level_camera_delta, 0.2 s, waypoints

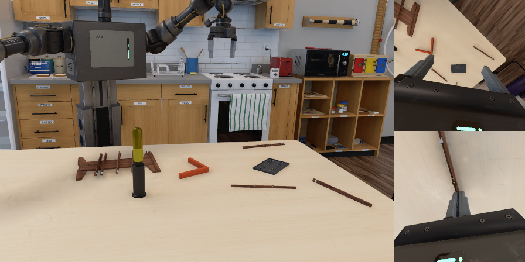R -749 474 932, 0 100 -1, 15 -1 -99, 3. L 110 68 1464, 0 100 0, 81 0 59, 110. Base. Camera 503, 1 27 96, 100 -2 0

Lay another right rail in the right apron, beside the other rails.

R501490501500500500497 L500500500 B500500500
